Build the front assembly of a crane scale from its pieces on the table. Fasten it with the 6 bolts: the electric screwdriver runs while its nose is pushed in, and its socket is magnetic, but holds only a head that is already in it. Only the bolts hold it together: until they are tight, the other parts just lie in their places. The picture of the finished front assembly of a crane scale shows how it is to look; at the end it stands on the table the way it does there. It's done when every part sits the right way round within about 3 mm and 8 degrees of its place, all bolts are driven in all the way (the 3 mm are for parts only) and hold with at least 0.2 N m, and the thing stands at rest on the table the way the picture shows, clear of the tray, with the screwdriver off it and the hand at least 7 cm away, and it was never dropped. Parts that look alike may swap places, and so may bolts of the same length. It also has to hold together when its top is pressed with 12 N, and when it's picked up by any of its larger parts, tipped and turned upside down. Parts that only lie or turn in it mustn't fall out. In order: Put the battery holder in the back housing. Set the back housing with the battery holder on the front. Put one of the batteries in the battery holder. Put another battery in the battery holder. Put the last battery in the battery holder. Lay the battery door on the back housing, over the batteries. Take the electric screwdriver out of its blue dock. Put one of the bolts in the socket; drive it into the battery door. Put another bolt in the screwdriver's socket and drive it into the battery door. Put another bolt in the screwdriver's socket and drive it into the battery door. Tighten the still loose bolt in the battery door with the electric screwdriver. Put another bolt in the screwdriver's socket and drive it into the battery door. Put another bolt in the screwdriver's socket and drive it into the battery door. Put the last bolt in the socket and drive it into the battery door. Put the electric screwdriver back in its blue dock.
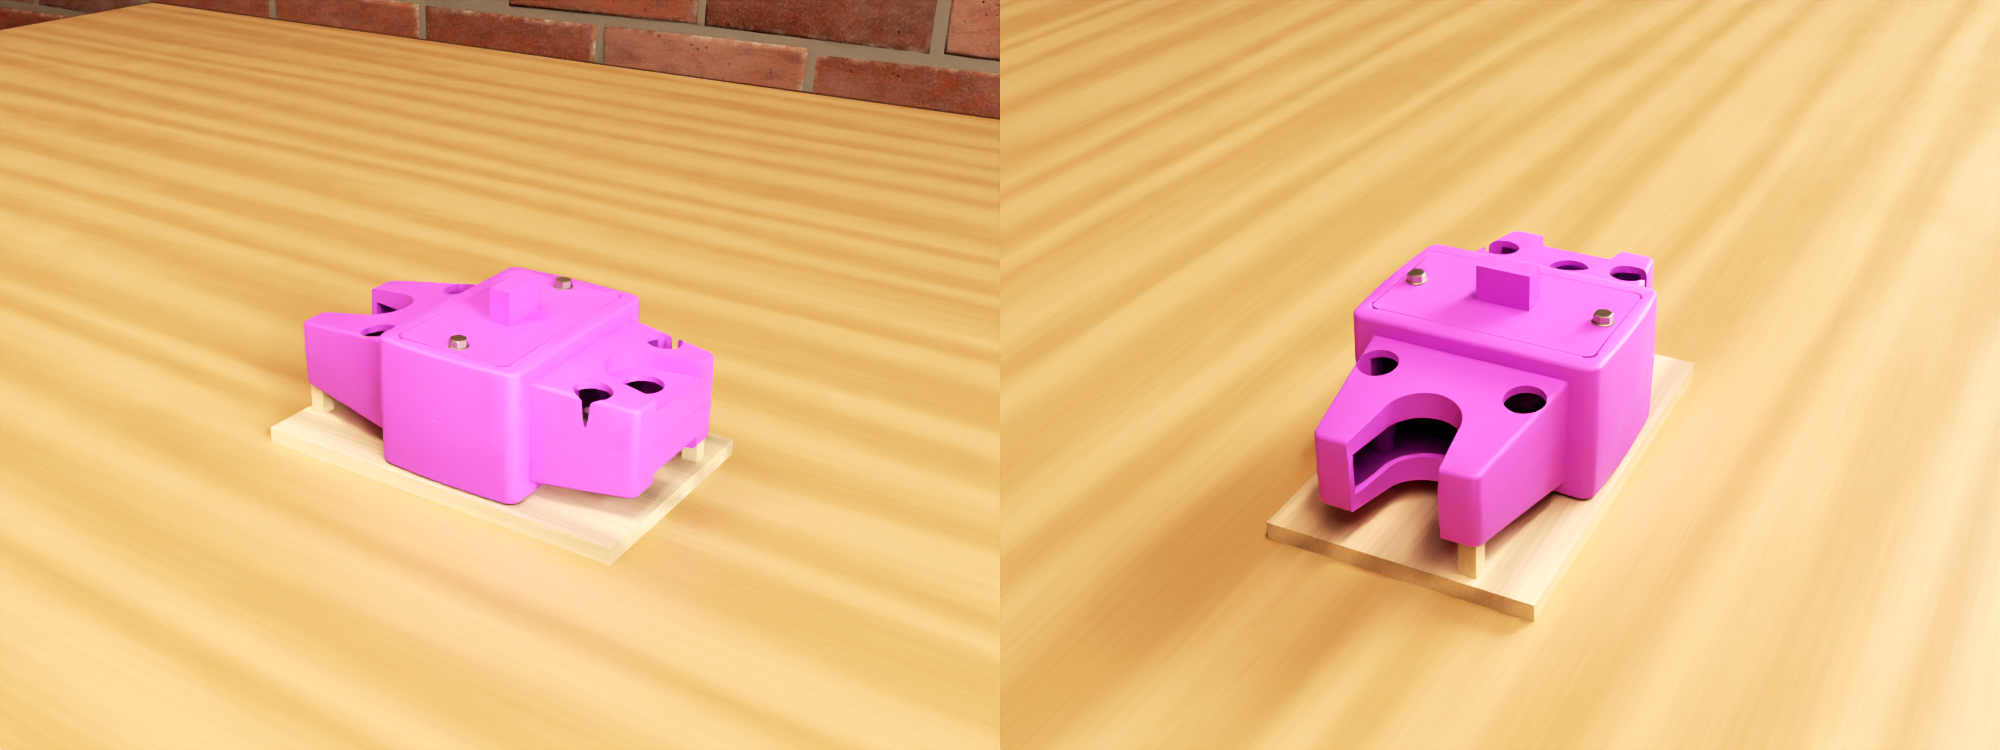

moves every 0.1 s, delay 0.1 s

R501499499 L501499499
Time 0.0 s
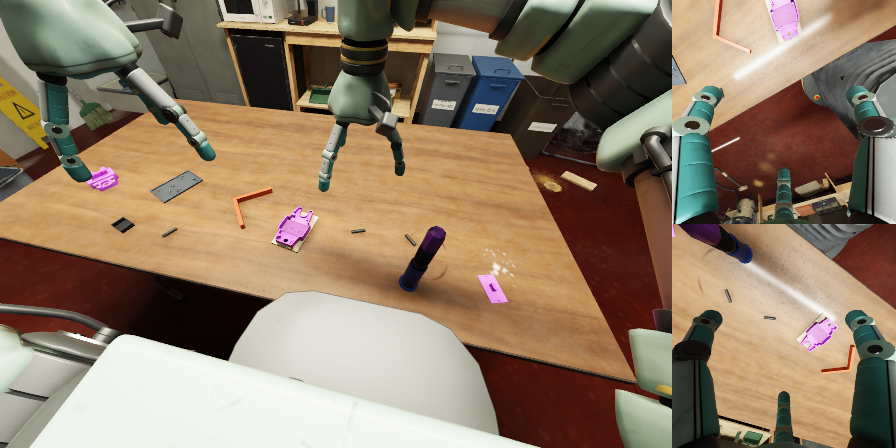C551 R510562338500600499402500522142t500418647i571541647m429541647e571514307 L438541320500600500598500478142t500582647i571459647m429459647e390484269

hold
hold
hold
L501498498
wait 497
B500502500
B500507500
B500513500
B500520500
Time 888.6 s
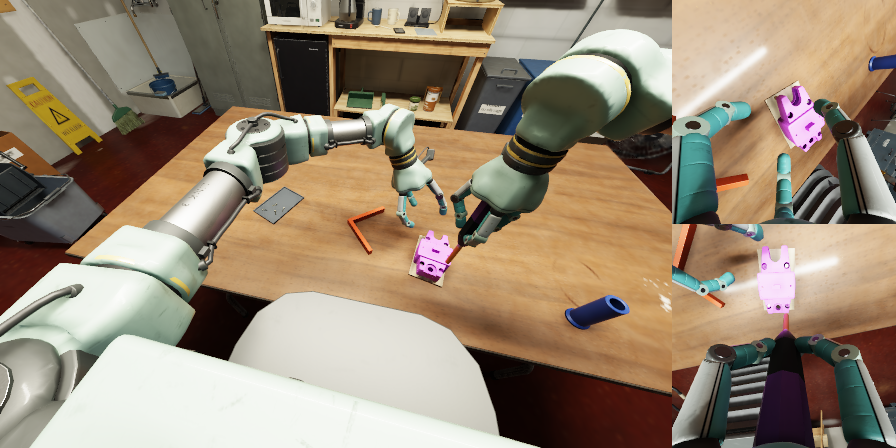C551 R560583313499600500556501417025t500481645i519511645m483509645e621527277 L555612351546585476583449477104t500559654i553469648m447469648e463556335

Rt501524486
Rt501524486
Rt501524487i465480473
Rt501524487
Rt501524487
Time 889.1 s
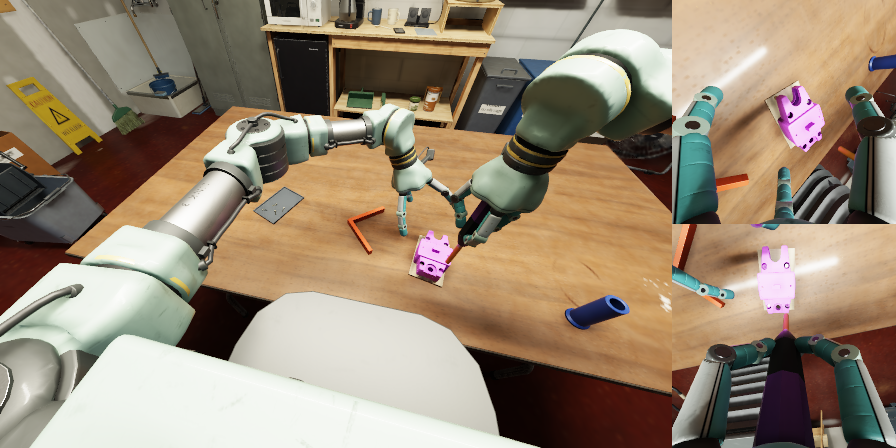C551 R560583313499600500556501417025t500481645i519511645m483509645e621527277 L555612351546585476583449477142t500582647i570459647m429459647e463556335

Rt501524486
Rt501524487
Rt501524487
Rt501524487 Lt500498500i499501500m501501500
Rt501524487 L494499500t500497501i496502502m504502502
Rt501524486 L487500503501501501500t500491503i489506504m511506504
Rt501524486 L475502507503502502500t500482504i476513505m524513505
Rt501524487 L462503510504503504500t500473504i465520504m535520504
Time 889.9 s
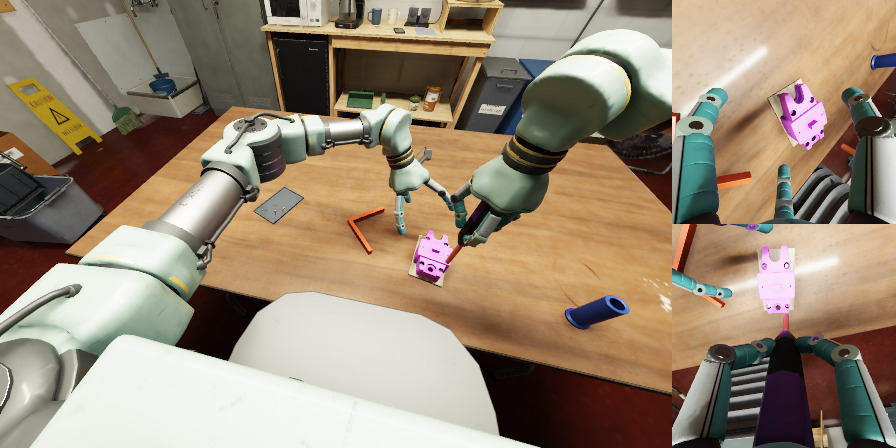C551 R560583313499600500556501417025t500481645i519511645m483509645e621527277 L550612352545586477583450475125t500573650i560465650m440465651e460556335

Rt501524487 L452503511505504505500t500476502i468518501m532519501
Rt501524487 L446503511505504505500t500478498i471517495m529517495
Rt501524487 L443503511506505506500t500489497i486508495m514508495
Rt501524487 L443502513506505506500t500520495i518490495m482490495
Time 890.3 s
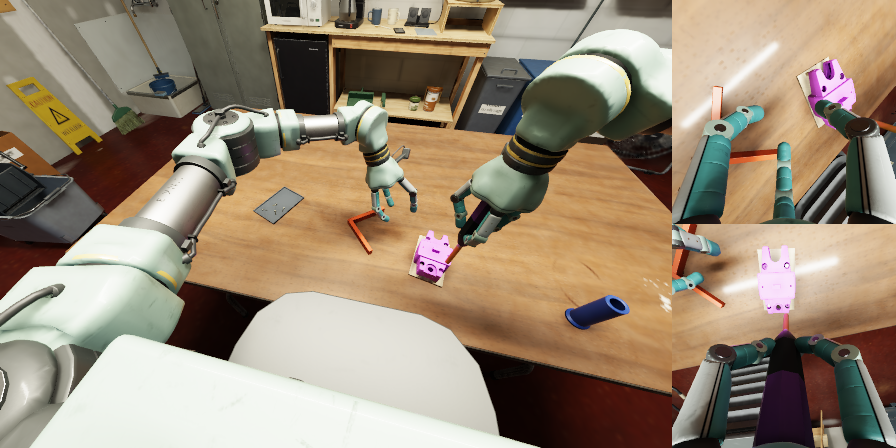C551 R560583313499600500556501417025t500481645i519511645m483509645e621527277 L534614356539590480584456469055t500546651i527484650m473485650e450554336

Rt501524487 L442501515506505507500t500518497
Rt501524487 L442501516505505507500t500509497i515491498m485491498
Rt501524487 L441500516505506507500t500493498i498501498m502501498
Rt501524487 L441499516505506506500t500485499i479512496m521512496
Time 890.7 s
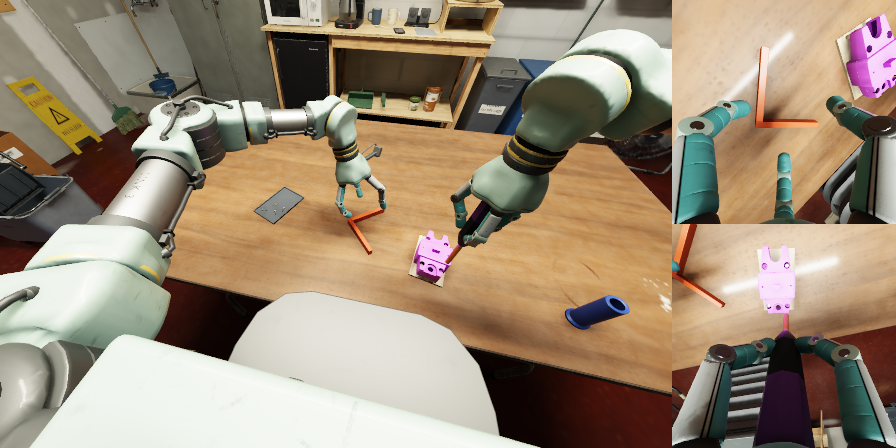C551 R560583313499600500556501417025t500481645i519511645m483509645e621527277 L513615362530594485585466460091t500559647i544475647m456475647e436550336

Rt501524487 L441499516505505507500t500479498i471517492m529517492
Rt501524487m531485478 L441499516505505507500t500471495i466520482m534520482
Rt501524487 L442499516505505507500t500477495i478513481m522513481
Rt501524487 L442499515505506507500t500478491i486508483m514508483
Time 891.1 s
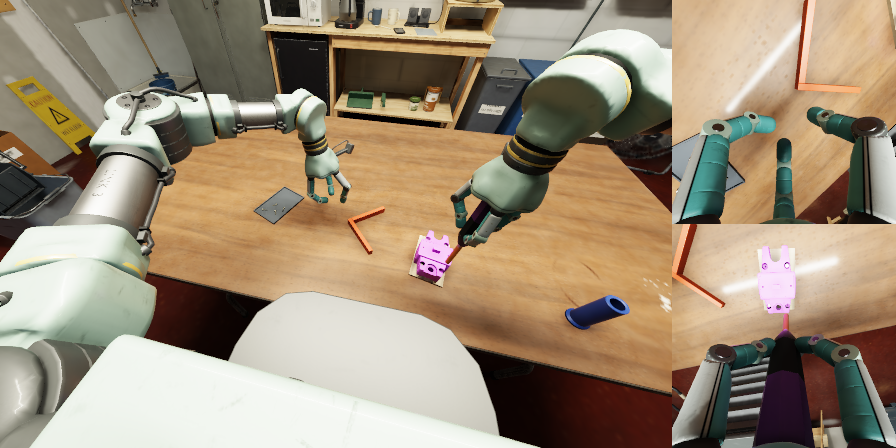C551 R564582313499600500555501417025t500481645i519511645m483509645e625525277 L495614369521597489584476452023t500532644i511493635m489494635e427545334

Rt501524486i465480472 L441500514505506507500t500489493i498501492m502501492
Rt501524486 L440502513505506507500t500501496i513492504m488491504
Rt501524487 L440506513504505507500t500515498i514491507m486490507
Rt501524487 L443511514504505508500t500501496i508495506m492495507
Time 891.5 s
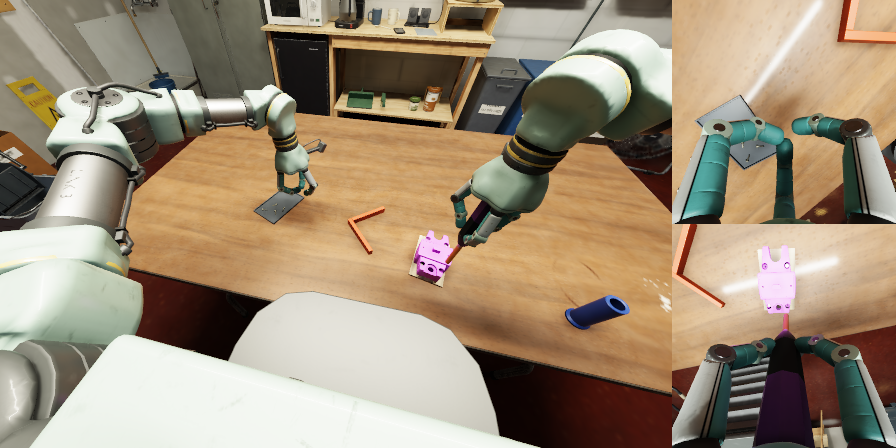C551 R564582313499600500555501417025t500481645i519511645m483509645e625525277 L473615374513599494582486445015t500521636i512494628m489494628e416542331

Rt501524487 L447517513504505508500t500495496i501499503
Rt501524487 L451522512504505507500t500497498i499500501m500500501
Rt501524487 L461525508503504506500t500501499i496502500m503502500
Rt501524487 L472526505503503504500t500495500m503501500
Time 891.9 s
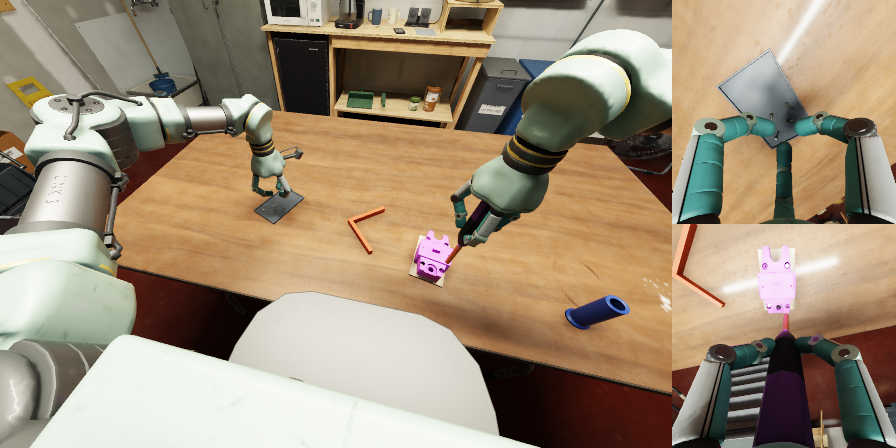C551 R564582313499600500555501417025t500481645i519511645m483509645e625525277 L453622380503600498579496439024t500522633i517490633m483491633e409543328

Rt501524487 L484522501502502503500t500494498i496502498m504502498
Rt502524487 L493516500t500488494i490506492m511506492
Rt502524487 L499508499t500485490i483510485m518510485
Rt502524487 L501503499t500489493i486508489m514508489
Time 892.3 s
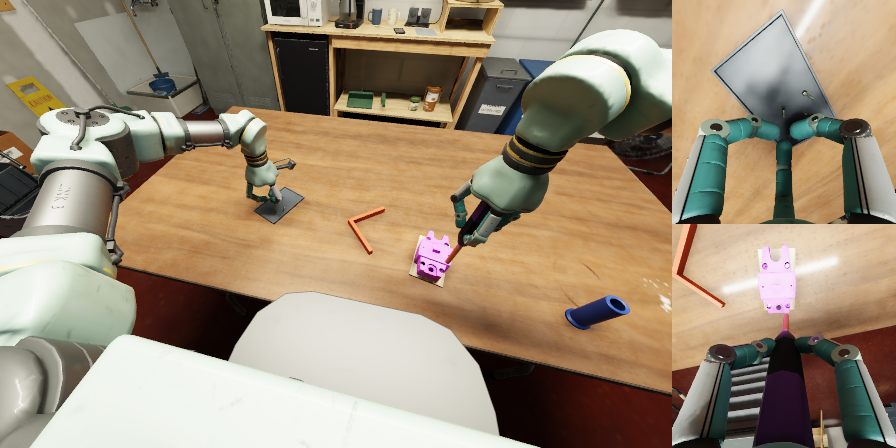C551 R564582313499600500555501417025t500481645i519511645m483509645e625525277 L447630381500600500578500437008t500514629i509494628m491495628e407547327

Rt502524487 Lt500505505i507496506m493496506
Rt502524487 Li507495507
Rt502524487
Rt502524487m531486478 Lm496497503
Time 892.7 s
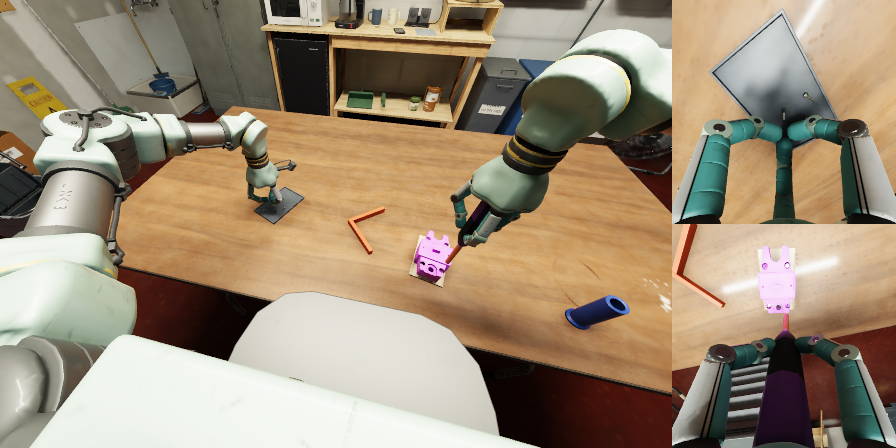C551 R564582313499600500555501417025t500481645i519511645m483509645e625525277 L447631381500600500578500437011t500514632i511494631m489494631e408548327

Rt502524487
Rt502524487
Rt502524487
Rt502524487
Rt502524487
Rt502524487
Rt502524487
Rt502524487
Rt502524487
Rt502524487
Rt502524487
Rt502524487
Rt502524487
Rt502524487 L500500499
Rt502524487 L500502499
Rt502524487 L501505498
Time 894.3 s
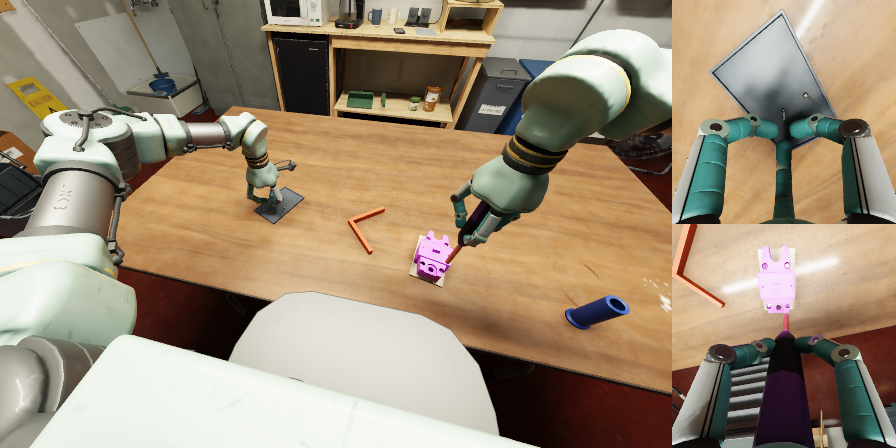C551 R564582313499600500555501417025t500481645i519511645m483509645e625525277 L447631381500600500578500437015t500516633i513492633m486492633e408548327

Rt502524487 L501506498
Rt502524487i466479473 L501505499
Rt502523487 L500505500
Rt502524487 L500505500
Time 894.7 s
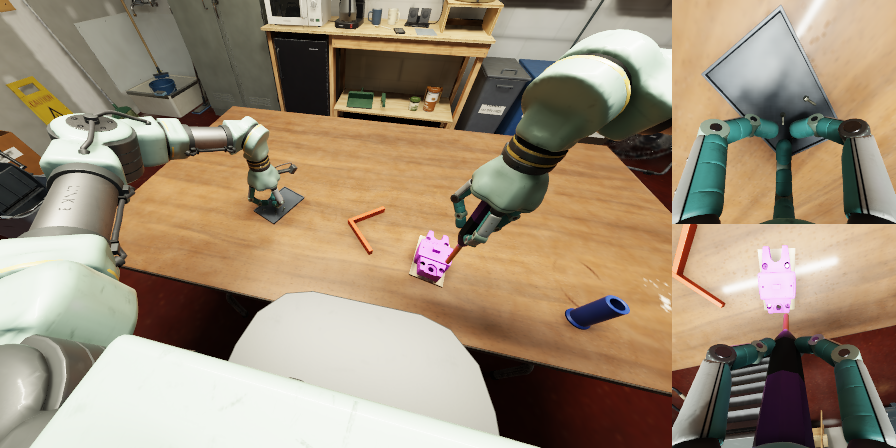C551 R564582313499600500555501417025t500481645i519511645m483509645e625525277 L448634381500600500578500437015t500516633i513492633m486492633e408550327

Rt502524487 L500505499
Rt502524487 L500505499
Rt502524487 L500505499
Rt502524487 L500506499
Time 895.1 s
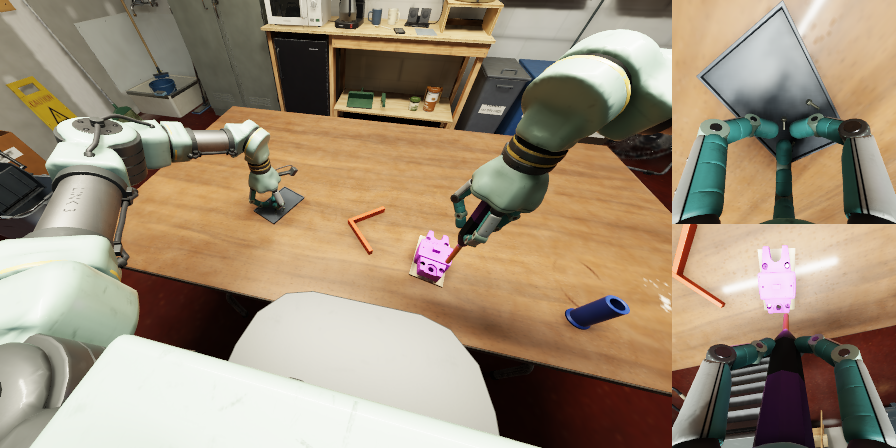C551 R564582313499600500555501417025t500481645i519511645m483509645e625525277 L448636381500600500578500437015t500516633i513492633m486492633e409551328

Rt502524487i465480473 L501505499
Rt502524487 L500504499
Rt502524487 L500498499
Rt502523487 Li501500500
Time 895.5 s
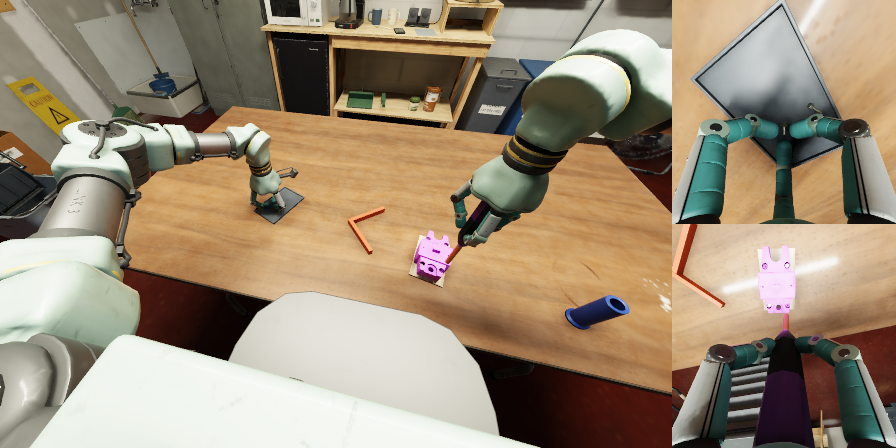C551 R564582313499600500555501417025t500481645i519511645m483509645e625525277 L448638381500600500578500437015t500515632i513492632m486492632e409552328

Rt502523487
Rt502523487
Rt502524487
Rt502524487
Rt502523487
Rt502523487
Rt502523487
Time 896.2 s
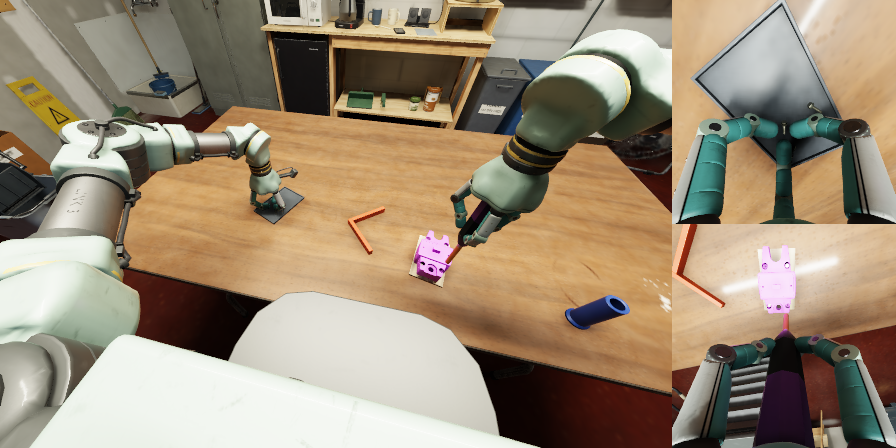C551 R564582313499600500555501417025t500481645i519511645m483509645e625525277 L448638381500600500578500437016t500516632i514492632m486492632e409552328

Rt502523487
Rt502523487 L500500499
Rt502523487 L500501499
Rt502523487 L500502498
Rt502523487 L500502498t500499500i499501500m501501500
Rt502523487 Li498501499m502502499
Rt502523487 Lt500497498i495503497m505503497
Rt502523487 Lt500495498i493504496m507504496
Rt502523487 L499502499t500496498
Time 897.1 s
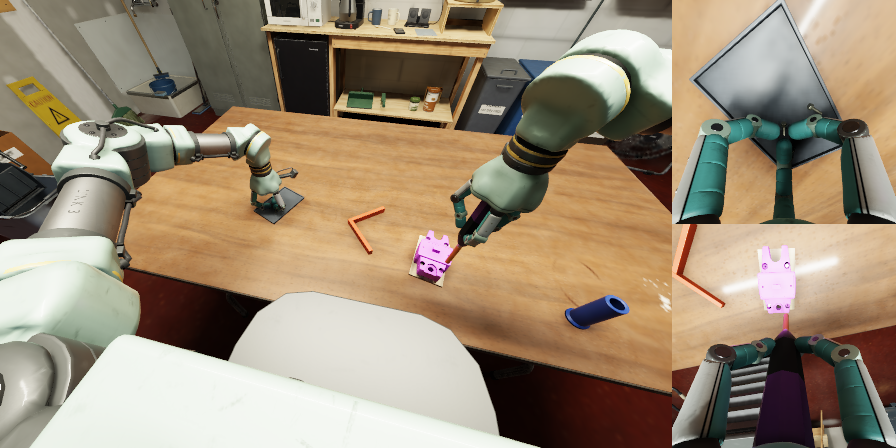C551 R564582314499600500555501417025t500481645i519511645m483509645e625525277 L448638381500600500578500437009t500513631i511494631m489494631e409553328

Rt502523487 Lt500497499
Rt502523487 Lt500499501i498501500m502501500
Rt502523487 L500500498t500499501
Rt502523487m531486479 L500501498t500498500i497501499m503501499
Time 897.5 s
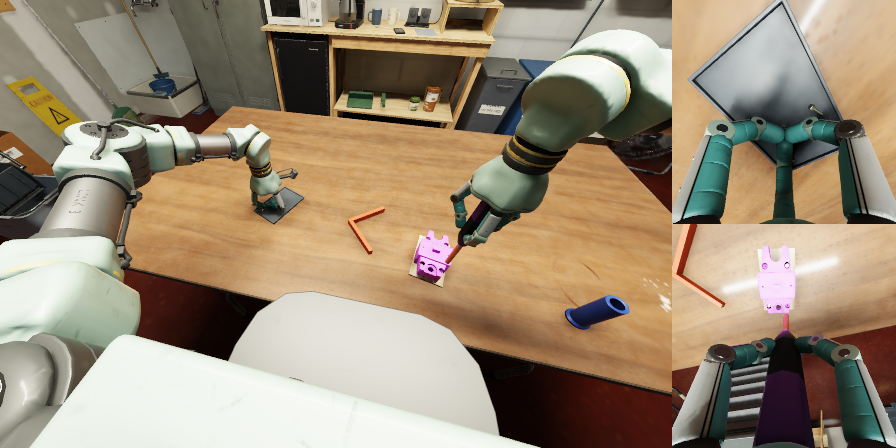C551 R564582313499600500555501417025t500481645i519511645m483509645e625525277 L448639381500600500578500437001t500510629i508496629m493496629e409553328

Rt502523487 Lt500498500i497502499
Rt502523487 Lt500500501i499501500m501500500
Rt502523487
Rt502523487 L499502499t500500501
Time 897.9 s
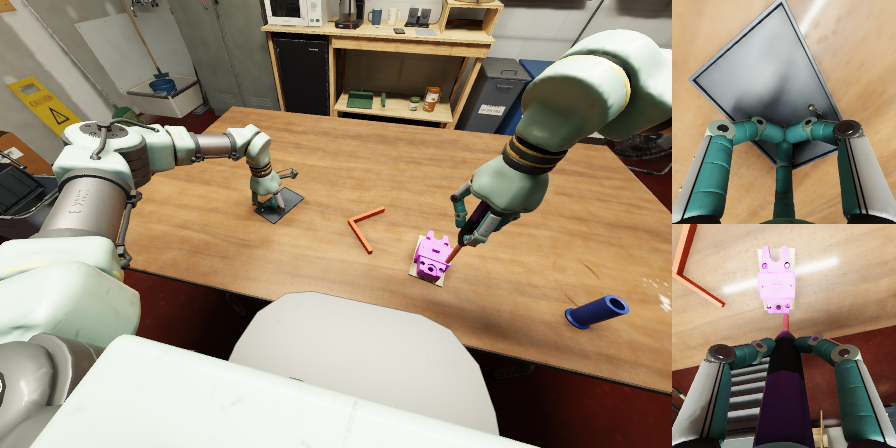C551 R564582314499600500555501417025t500481645i519511645m483509645e625525277 L448639381500600500578500437001t500509630i507496630m493496630e409553328

Rt502523487
Rt502523487
Rt502523487
Rt502523487
Rt502523487
Rt502523487 L500501499
Rt502523487
Rt502523487
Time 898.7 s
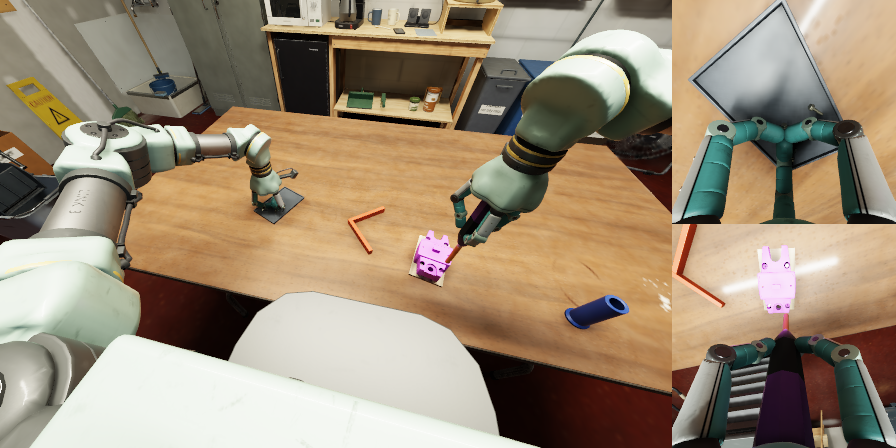C551 R564582314499600500555501417025t500481645i519511645m483509645e625526277 L448639382500600500578500437001t500509630i507496630m493496630e409553328

Rt502523487
Rt502523487
Rt502523487
Rt502523487
Rt502523487
Rt502523487
Rt502523487
Rt502523487 Le501508500
Rt502523487
Rt502523487 L499502498
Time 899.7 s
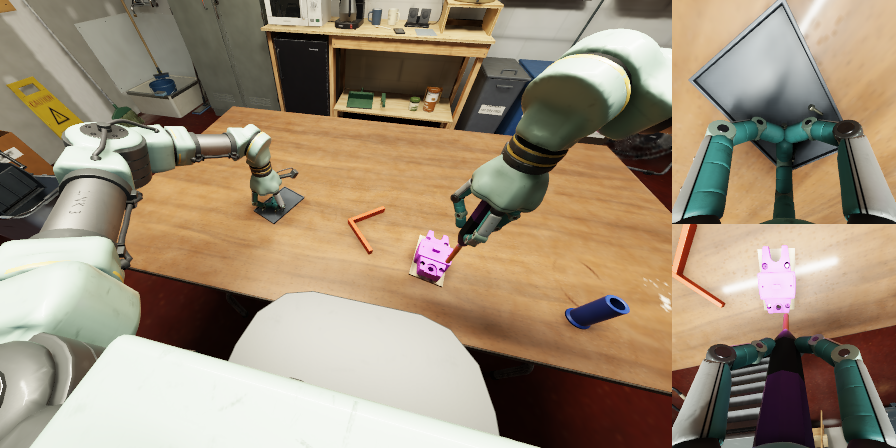C551 R564582314499600500555501417025t500481645i519511645m483509645e625525277 L448638382500600500578500437001t500509630i507496630m493496630e409553328

Rt502523487m530486479
Rt502523487 L499501498
Rt502523487i465480472 L500500498
Rt502523487 L500499498
Rt502523487 L500498498
Rt502523487 L500497498
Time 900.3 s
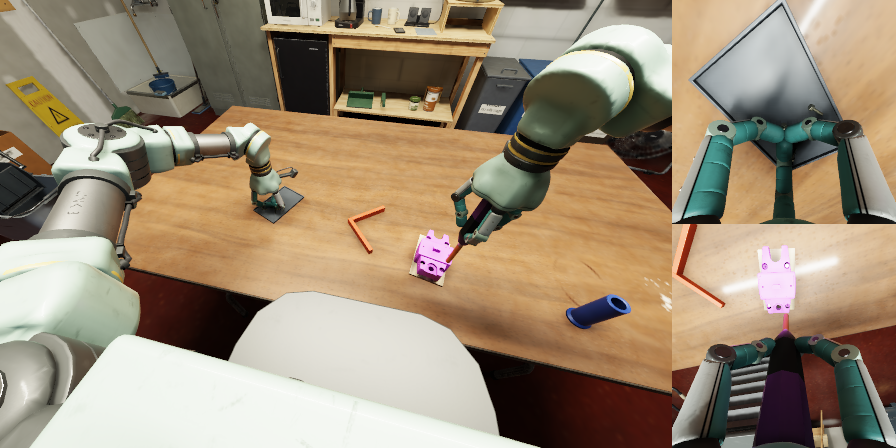C551 R565583315499600500555501416025t500481645i519511645m483509645e625527278 L448640383500600500578500437001t500509630i507496630m493496630e409555330

Rt502523487 L500496498t500499501i498501500m502501500
Rt502523487
Rt502523487 Lt500499500
Rt502523487 Lt500498500i497501499m503501499
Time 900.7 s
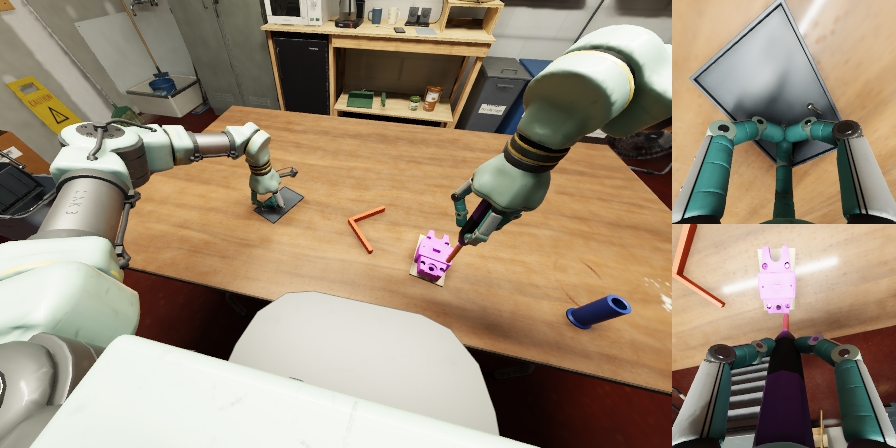C551 R565583315499600500555501416025t500481645i519511645m483509645e625527278 L448639383500600500578500437001t500509631i507496631m493496631e409555329

Rt502523487 L500498499t500498499
Rt502523487 L499496499
Rt502523487 L499494499t500498499i497502498m503502498
Rt502523487 L499490499
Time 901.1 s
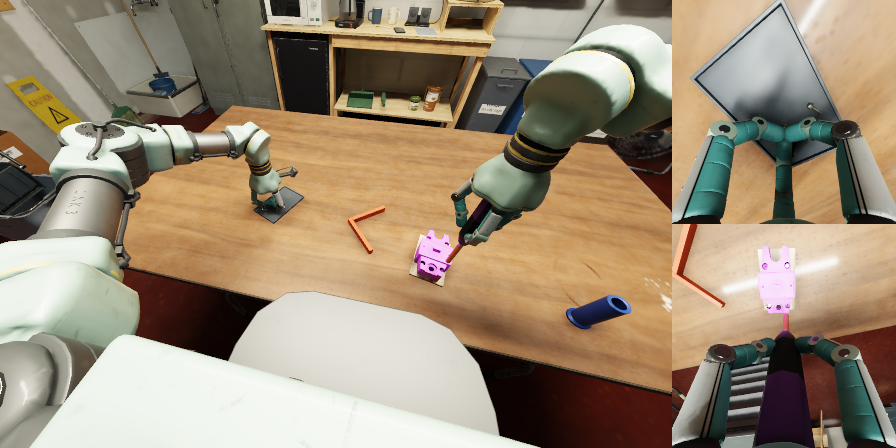C551 R565583315499600500555501416025t500481645i519511645m483509645e625527278 L448639383500600500578500437000t500508631i507496631m493496631e409555329

Rt502523487 L500486499
Rt502523487 L500484499
Rt502523487 L500485499
Rt502523487 L500490499
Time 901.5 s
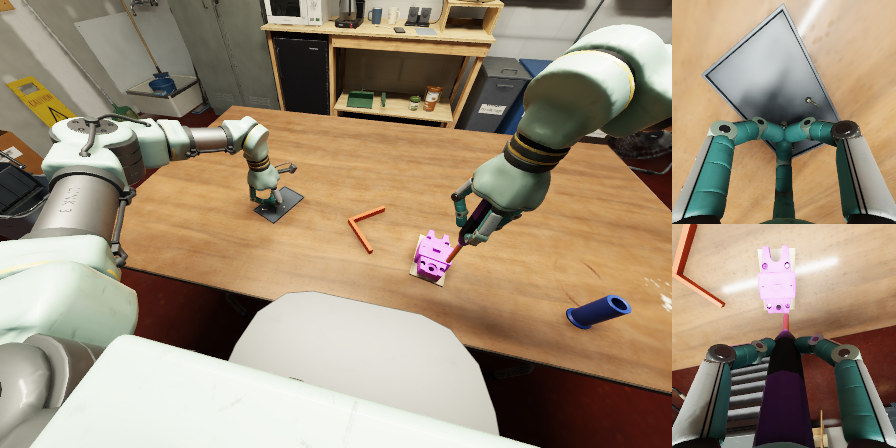C551 R565583315499600500555501416025t500481645i519511645m483509645e626527278 L448635383500600500578500437000t500508631i507496631m493496631e408552329

Rt502523487
Rt502523487
Rt502523487
Rt502523487
Rt502523487m530487479
Rt502523487
Rt502523487
Rt502523487
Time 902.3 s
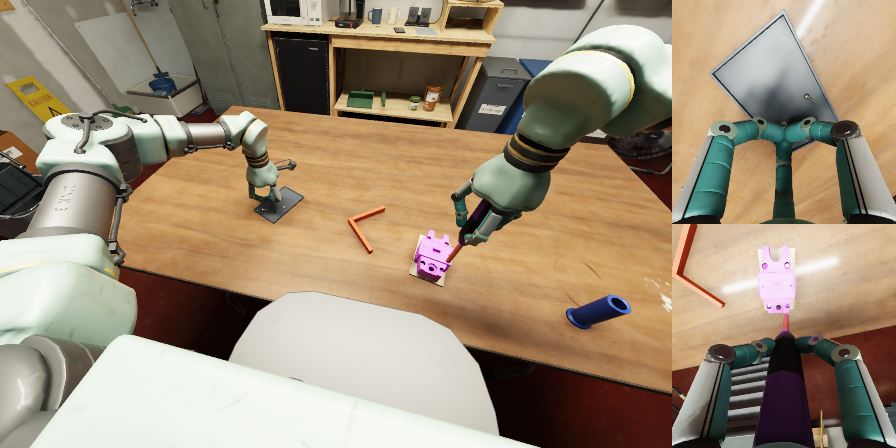C551 R565583315499600500555501416025t500481645i519511645m483509645e625527278 L448633383500600500578500437000t500508631i507496631m493496631e408551329

Rt502523487
Rt502523487
Rt502523487
Rt502523487
Rt502523487
Rt502523487
Rt502523487
Rt502523487
Rt502523487
Rt502523487
Rt502523487
Rt502523487
Rt502523487
Rt502523487
Rt502523487
Rt502523487
Rt502523487
Rt502523487
Rt502523487
Rt502523487
Rt502523487
Rt502523487
Rt502523487
R499497500500500501500t502523487 L499497499
R497496502500499503500t502523487 L499494498
R495494505499499505500t502523487 L499489498
R494492507499498507500t502523487 L502484496500500499500
R492490509499498509500t502523487 L507480493500501497500
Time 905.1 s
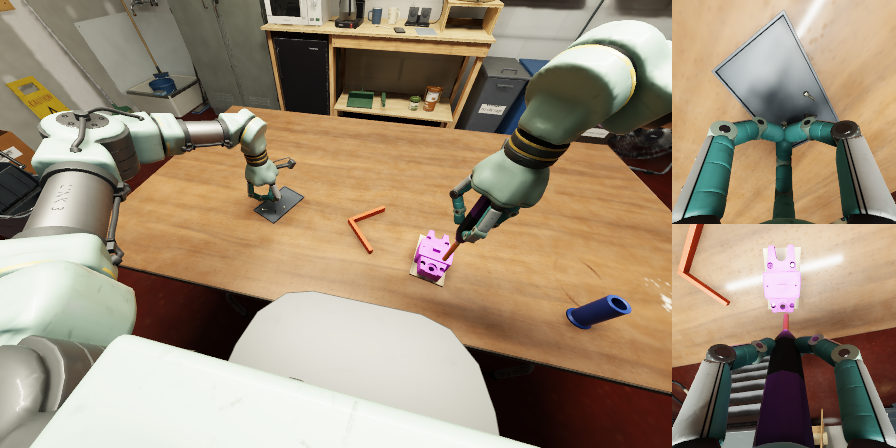C551 R564582317495600499556502417025t500481645i519511645m483509645e626527278 L448630383500600500578500437000t500508631i507496631m494496631e408550329

R491490510499497511500t502523488m530487480 L516477488500502495500
R489488512499497512500t502523488 L526476482501503491500
R488487513498497514500t502523488 L534478475501504488500
R486487514498497515500t502523488 L539480471502504485500
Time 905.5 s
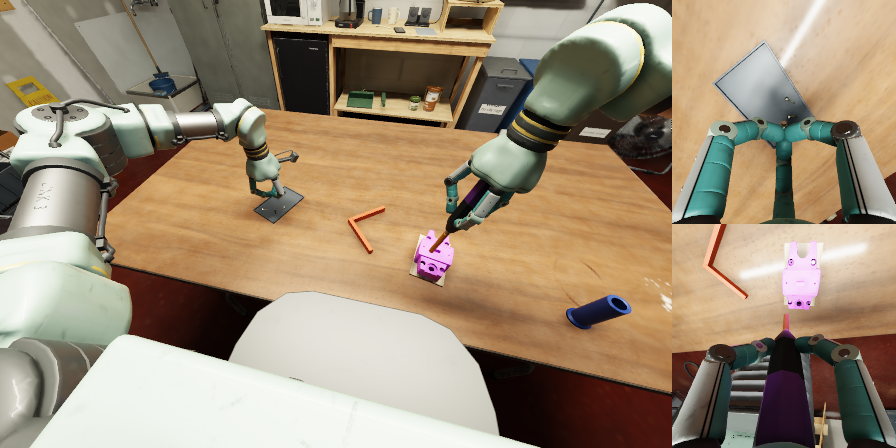C551 R560578321481598497558509419025t500481645i519511645m483509645e626530279 L455623378508600501576494435000t500508631i507496631m494496631e405547327

R485487515499497515500t502523487 L542484469502505484500
R486488515499496515500t502523487i466480473 L543487467502505484500
R487489515499496514500t502523487 L544490466502505484500
R488491513499497513500t502523487 L546491465503505483500
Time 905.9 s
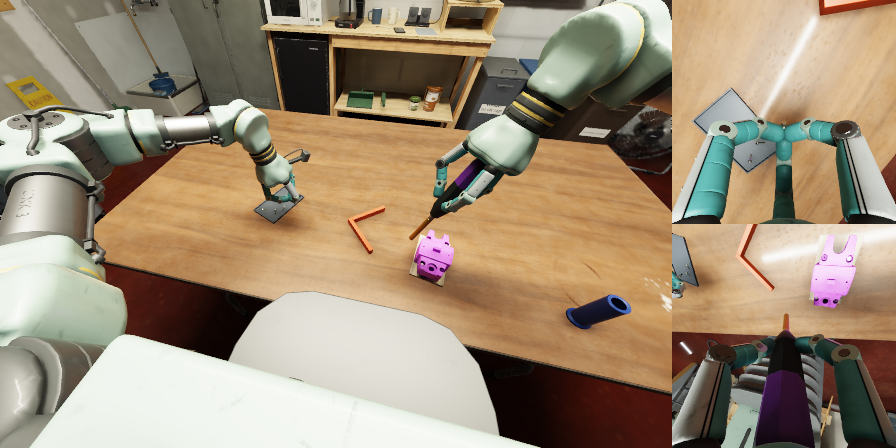C551 R554574327463592494559518421025t500481645i519511645m483509645e625534281 L471617367527596502569482430000t500508631i507496631m494496631e400548324

R488493510500498512500t502523487 L546492464503505483500
R490496507500498510500t502523487 L546493462504505483500
R491499505500499508500t502523487 L546493461504505483500
R492502504500499505500t502523487 L546493463504505483500
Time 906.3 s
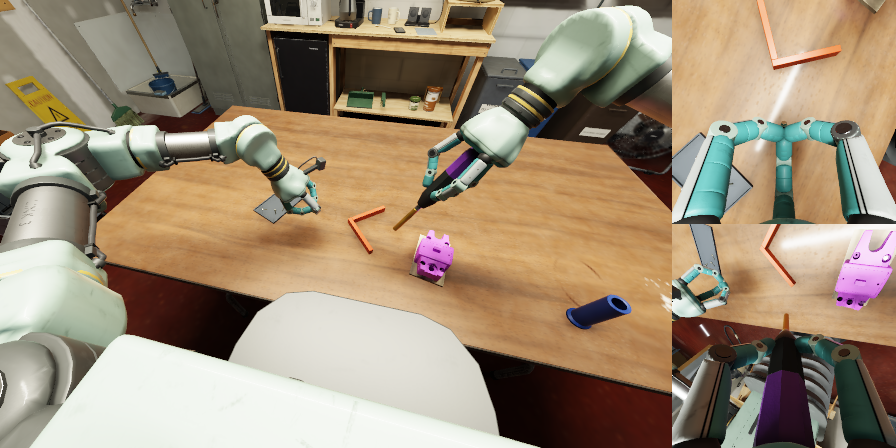C551 R549573331450586491558526423025t500481645i519511645m483509645e624538284 L489615354547588504560472425000t500508631i507496631m494496631e397553323

R492504502500499503500t502523488 L545493465504505483500
R493506501t502523488 L545494466504504484500e510518505
R494507500500500501500t502523488 L543495465504504484500
R495507498t502523487i466480474 L542494466504503485500
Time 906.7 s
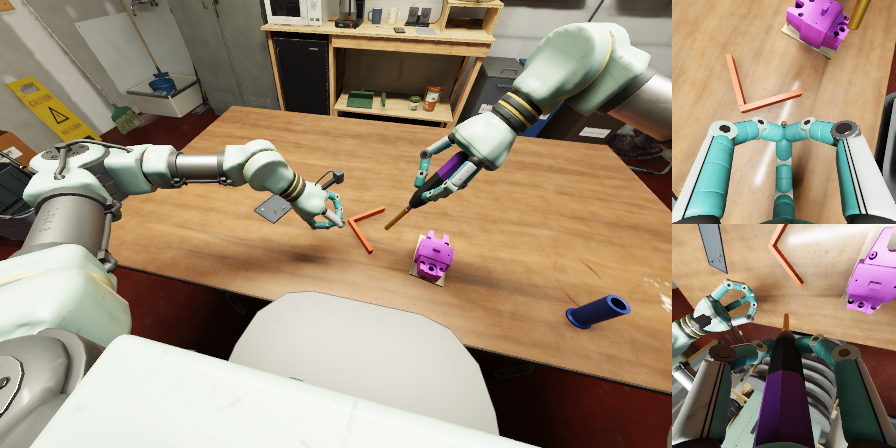C551 R546575332447584491558528424025t500481645i519511645m483509645e623541286 L506612342564576506549465420000t500508631i507496631m494496631e399560323

R496506497t502523487 L539495470503503487500
R497503498t502523487 L535499478503502490500
R497502499t502523487 L528504486502502494500
R498501499t502523487 L520507492501501497500
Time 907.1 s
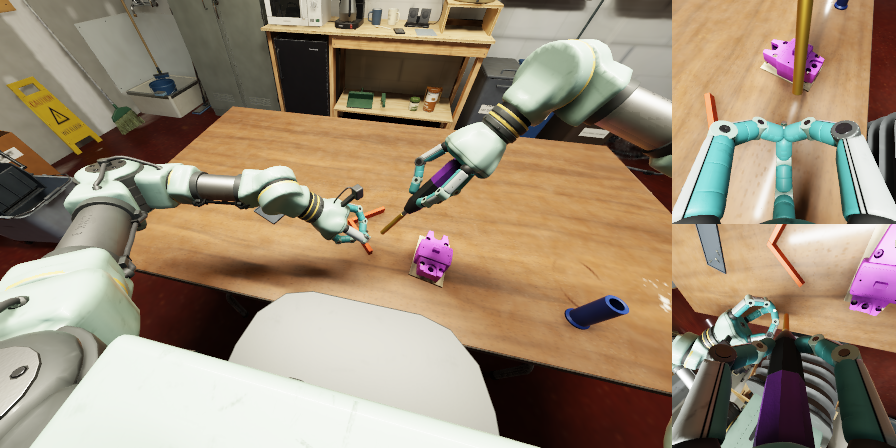C551 R544577330446584491558529424025t500481645i519511645m483510645e622542285 L520610330575565506540461417000t500508631i507496631m494496631e405567324

R498500499t502523487 L512506497
Rt502523487
Rt502523487
Rt502523487 L500499499
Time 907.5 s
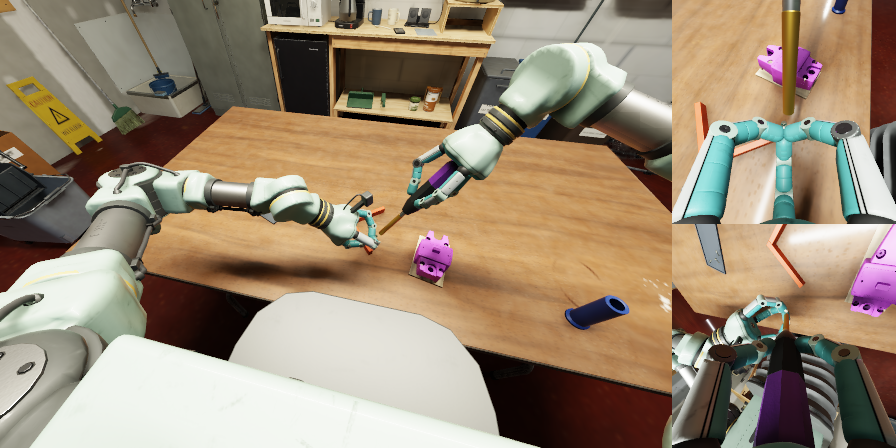C551 R543577330446584491558529423025t500481645i519511645m483510645e622542285 L524612329577564506539461417000t500508631i507496631m494496631e409571325

Rt502523487
Rt502523487m529487480
Rt502523487
Rt502523487
Rt502523487
Rt502523487
Rt502523487
Rt502523487
Rt502523487
Rt502523487
Rt502523487
Rt502523487
Rt502523487
Rt502523487
Rt502523487
Rt502523487
Rt502523487
Rt502523487
Rt502523487
Rt502523487
Rt502523487
Rt502523487
Rt502523487
Rt502523487
Rt502523487
Rt502523487
Rt502523487
Rt502523487
Rt502523487
Rt502523487
Rt502523487
Rt502523487
Rt502523487
Rt502523487
Rt502523487
Rt502523487
Rt502523487
Rt502523487
Rt502523487
Rt502523487
Rt502523487
Rt502523487
Rt502523487
Rt502523487
R500498499499502500500t502523487
R499501501494510499500t502523487
R499503503489519499500t502523487
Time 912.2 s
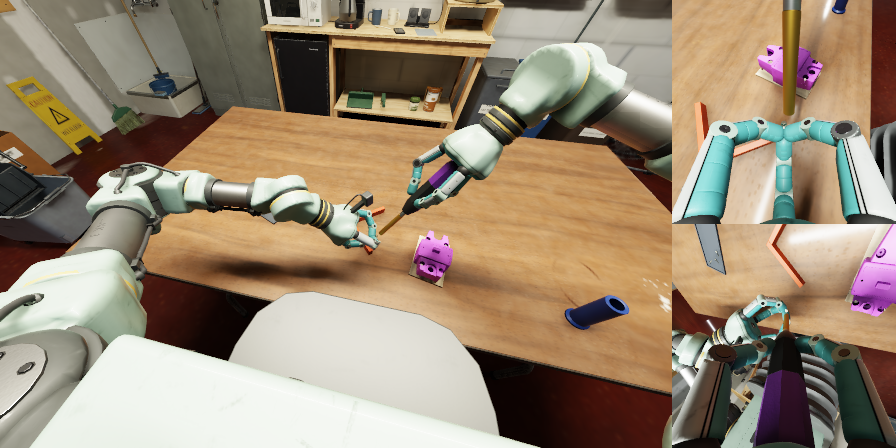C551 R543578331446584491555527421025t500481645i519511645m483510645e622542285 L525613329577564506539461417000t500508631i507496631m494496631e409571325

R498504503485526498500t502523487
R497504501484528498500t502523487i466481473
R497503499485527498500t502523487 L499498498
R498502498486524499500t502523487
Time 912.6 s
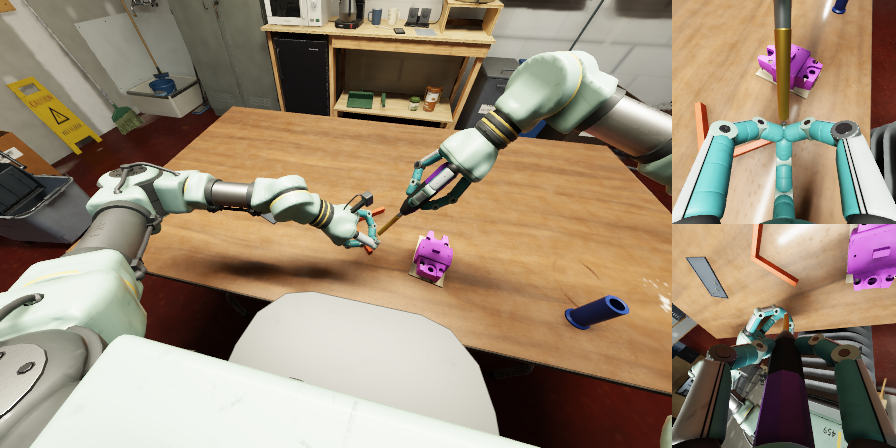C551 R543580332445583492529510405025t500481645i519511645m483509645e622544285 L525613329577564506539461417000t500508631i507496631m494496631e409571325

R498500498489520499500t502523487
R498500498491516499500t502523487i466481474
R498499499495509499500t502523487
R499499499499502500500t502523487
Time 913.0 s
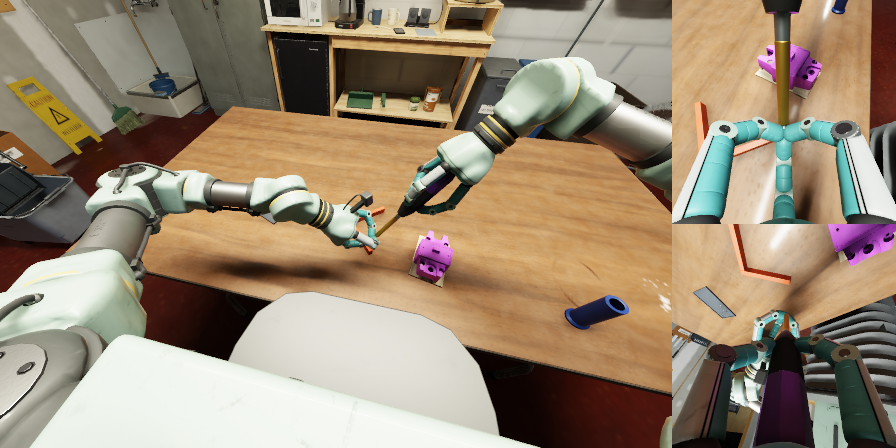C551 R542581332445583494504496400025t500481645i519511645m483509645e622545285 L524612329577564506539461417000t500508631i507496631m494496631e409571325

R499499499505491500500t502523487
R500499498511481501500t502522487
R499498498515474501500t502522487
R499498498517471502500t502522487i466480473 Li497502498
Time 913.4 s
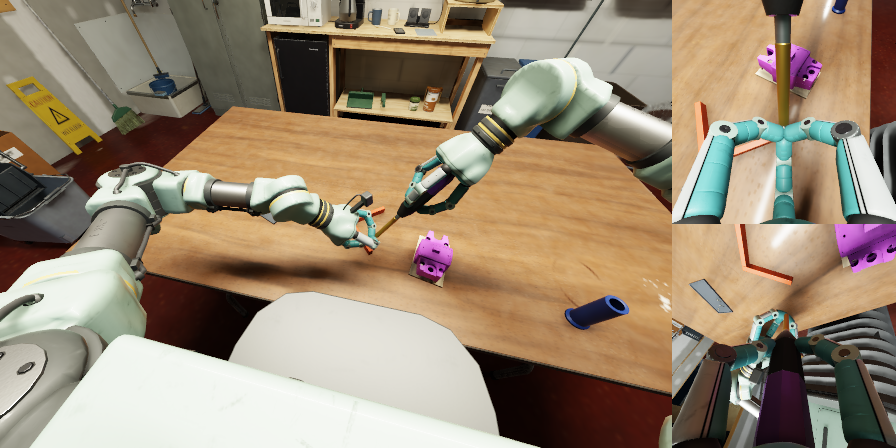C551 R542581332445583493518504402025t500481645i519512645m483509645e622545285 L524612329576564506539461417000t500508631i507496631m494496631e409571325

R499498499517470502500t502522488i466480474
R499498499517470502500t502522487
R499498499517471501500t502522487
R499498499517471501500t502522487
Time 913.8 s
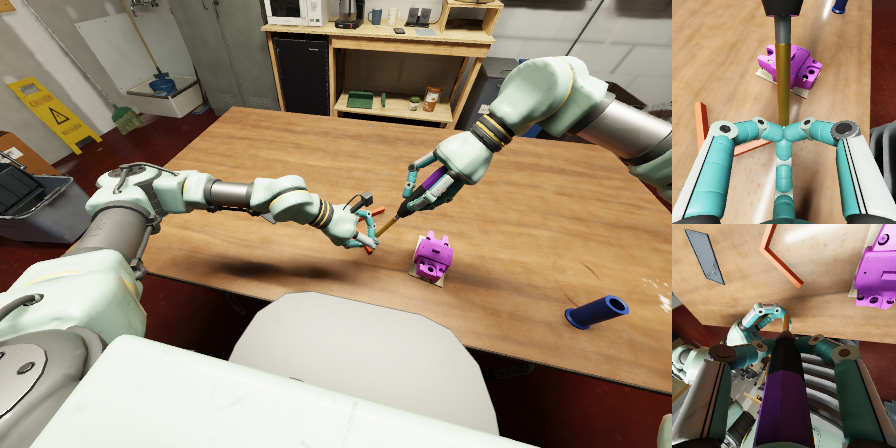C551 R542581332446584491553525419025t500481645i519512645m483509645e621545286 L524612329576564506539461417000t500508631i507496632m493496631e409571325

R500498499517471502500t502522488
R500498498517471502500t502522488
R500498498517471502500t502522488
R499498497517471501500t502522488
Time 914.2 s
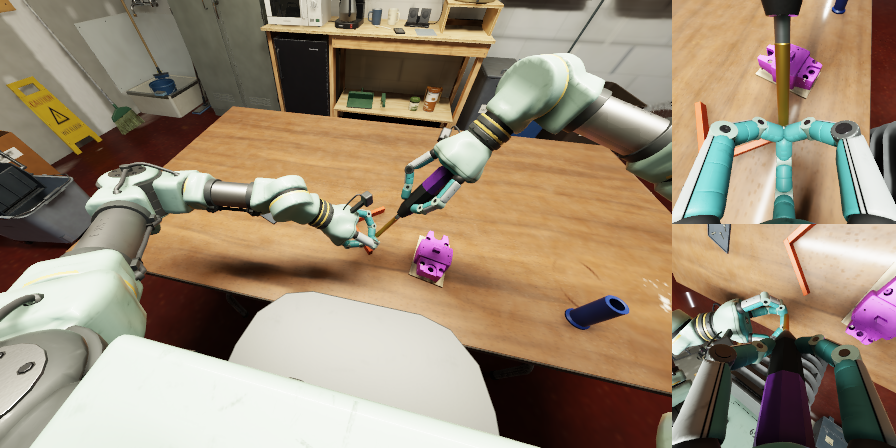C551 R542581331448584489577541450025t500481645i519512645m483509645e620544287 L524612329577564506539461417000t500508632i507496632m493496631e409571325

R499499498517471501500t502522488
R499499498515474501500t502522488
R500498498507489501500t502522488
R500498498497506500500t502522488
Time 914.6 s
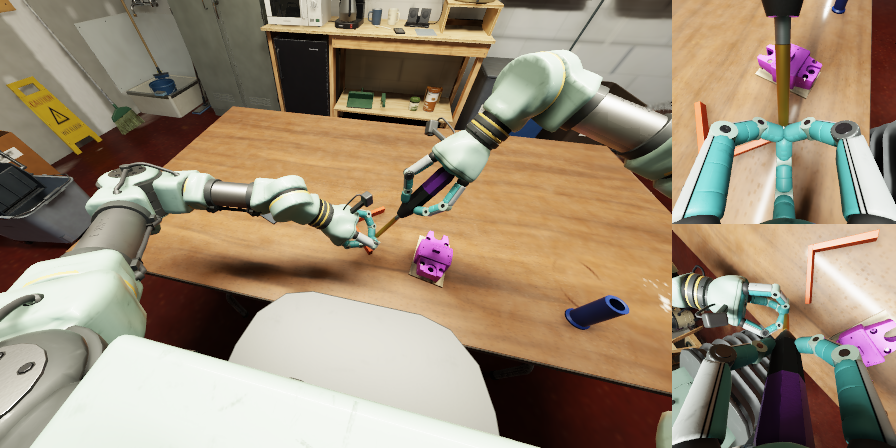C551 R541581331450586489587549489025t500481645i519512645m483509645e619543288 L524613329576564506539461417000t500508632i507496632m493496631e409571325

R500498499489520499500t502522488
R500499499485526499500t502522488i467480474m530488480
R500499499484528498500t502522488
R500499499483528498500t502522488
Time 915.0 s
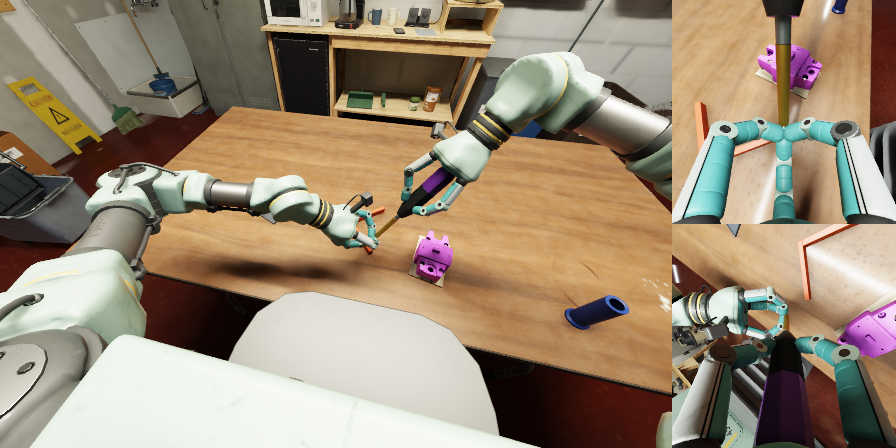C551 R542581331448585489581545462025t500481645i519512645m483510645e620543287 L524612329577564506539461417000t500508632i507496632m493496631e409571325

R499499499484528498500t502522488
R500499499484528499500t502522488i467481475 L500498499
R500499499484528498500t502522488
R500499499484527498500t502522488
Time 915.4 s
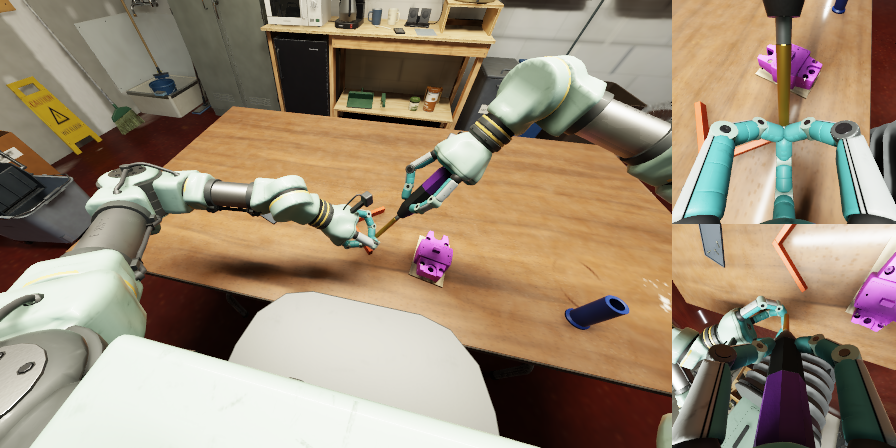C551 R542581331446584490561531428025t500481645i519511645m483510645e621545286 L524613329576564506539461417000t500508632i507496632m493496631e409571325

R499499499486524498500t502522488i466481474
R499499499488520499500t502522488
R499498498492514499500t502522488i467481475
R499498498495509499500t502522488
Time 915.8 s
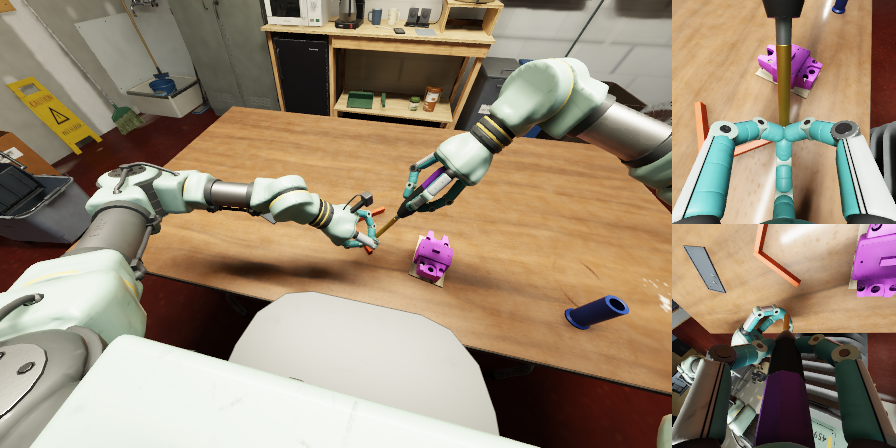C551 R542581332445583492537515409025t500481645i519511645m483510645e621545286 L524613329576564506539461417000t500508632i507496632m493496631e409571325

R500497499t502522488
R500497499t502522488
R500497499t502522488
Rt502522488
